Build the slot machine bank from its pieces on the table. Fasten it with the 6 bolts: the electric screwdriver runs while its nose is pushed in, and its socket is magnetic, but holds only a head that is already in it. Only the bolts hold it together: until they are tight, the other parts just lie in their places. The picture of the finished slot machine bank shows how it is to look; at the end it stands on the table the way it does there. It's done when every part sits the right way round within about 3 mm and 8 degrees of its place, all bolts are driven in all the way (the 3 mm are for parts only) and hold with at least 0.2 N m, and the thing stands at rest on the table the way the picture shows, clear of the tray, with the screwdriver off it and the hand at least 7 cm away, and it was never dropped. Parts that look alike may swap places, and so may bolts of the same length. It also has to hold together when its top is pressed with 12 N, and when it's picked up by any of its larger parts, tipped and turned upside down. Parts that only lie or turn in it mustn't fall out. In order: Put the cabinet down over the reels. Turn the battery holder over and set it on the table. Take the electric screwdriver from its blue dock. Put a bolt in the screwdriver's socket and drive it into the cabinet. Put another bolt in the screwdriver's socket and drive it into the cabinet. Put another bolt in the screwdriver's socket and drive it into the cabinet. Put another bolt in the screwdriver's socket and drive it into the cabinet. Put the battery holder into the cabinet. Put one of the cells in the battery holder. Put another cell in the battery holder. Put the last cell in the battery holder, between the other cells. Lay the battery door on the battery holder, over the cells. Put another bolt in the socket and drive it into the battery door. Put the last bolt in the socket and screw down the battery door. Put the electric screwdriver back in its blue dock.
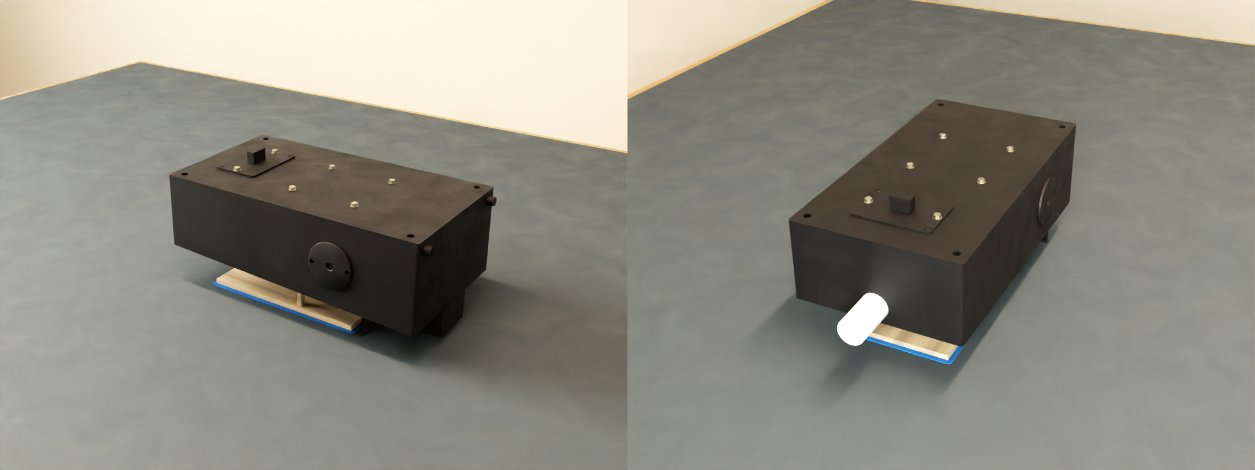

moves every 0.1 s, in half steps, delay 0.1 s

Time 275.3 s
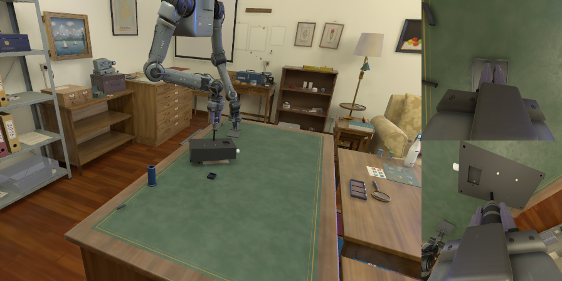C523 R514627616500600499420499440037e430552591 L560679736515593534592500461010e517548744

hold
hold
hold
hold
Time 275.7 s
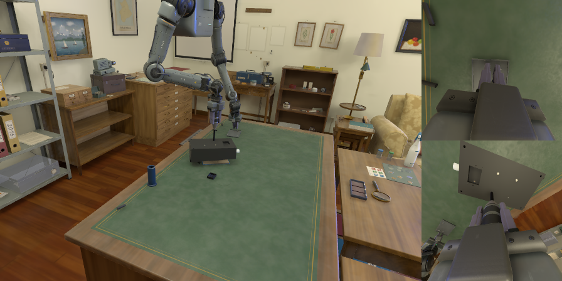C523 R514627616500600499420499440037e430552590 L560679736515593534592500461010e517548744

hold
hold
hold
hold
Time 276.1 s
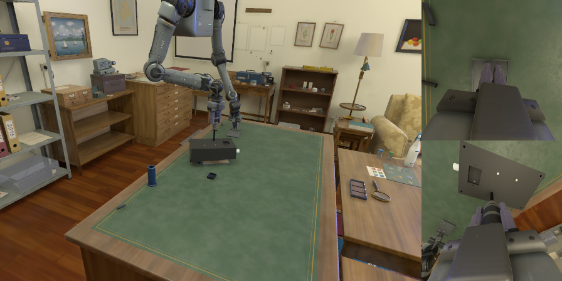C523 R515627616500600499419500441037e430552591 L560679736515593534592500461010e517548744

hold
hold
hold
hold
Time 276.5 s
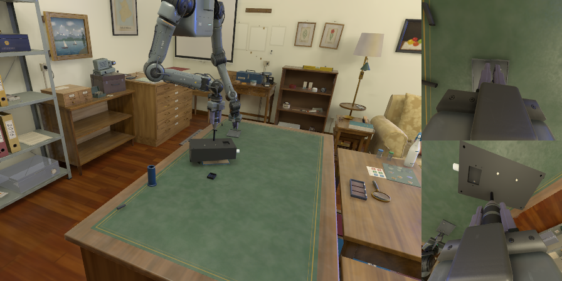C523 R515627616500600499419499441037e430552591 L560679736515593534592500461010e517548744

hold
hold
hold
hold
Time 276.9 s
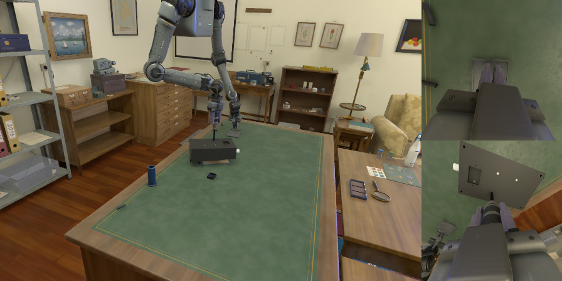C523 R515627616500600499420499440037e430552590 L560679736515593534592500461010e517548744

hold
hold
hold
hold
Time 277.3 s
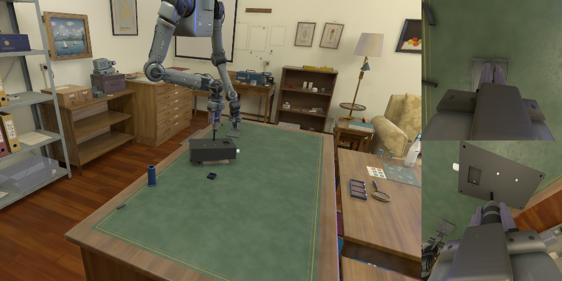C523 R515627616500600499419500441037e430552591 L560679736515593534592500461010e517548744

hold
hold
hold
hold
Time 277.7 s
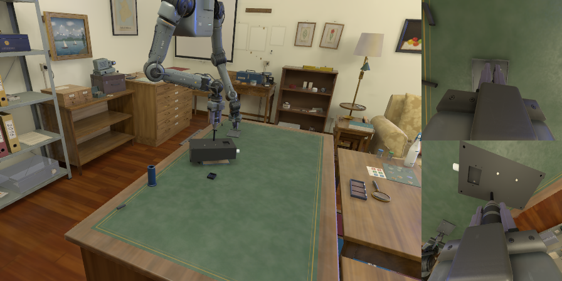C523 R515627616500600499419499441037e430552591 L560679736515593534592500461010e517548744

hold
hold
hold
hold
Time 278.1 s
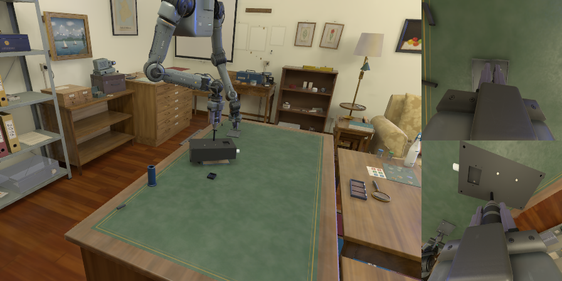C523 R515627616500600499420499440037e430552590 L560679736515593534592500461010e517548744

hold
hold
hold
hold
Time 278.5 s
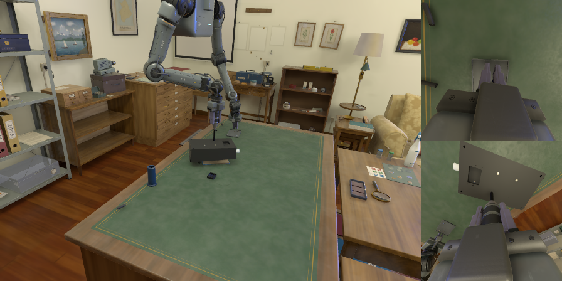C523 R515627616500600499419500441037e430552591 L560679736515593534592500461010e517548744

hold
hold
hold
hold
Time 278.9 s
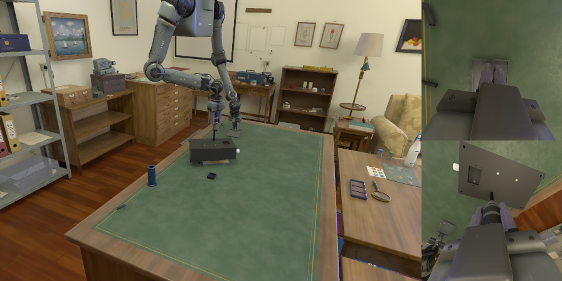C523 R515627616500600499419499441037e430552591 L560679736515593534592500461010e517548744

hold
hold
hold
hold
